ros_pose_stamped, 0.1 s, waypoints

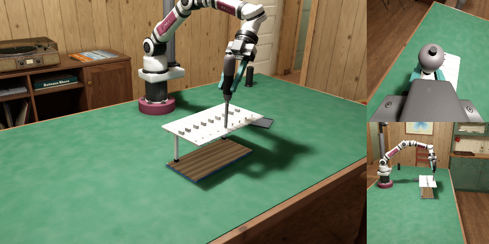R 557 -82 272, 22 -61 -76, -94 -34 0, 29. Camera 1231 -710 570, -75 52 -41, 57 82 0
pose: {position: {x: 0.5565, y: -0.0817, z: 0.2716}, orientation: {x: 0.769, y: -0.538, z: 0.283, w: 0.198}}
gripper: {position: 0.0293}

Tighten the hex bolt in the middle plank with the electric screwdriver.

pose: {position: {x: 0.5577, y: -0.0827, z: 0.2688}, orientation: {x: 0.771, y: -0.538, z: 0.278, w: 0.195}}
gripper: {position: 0.0000}
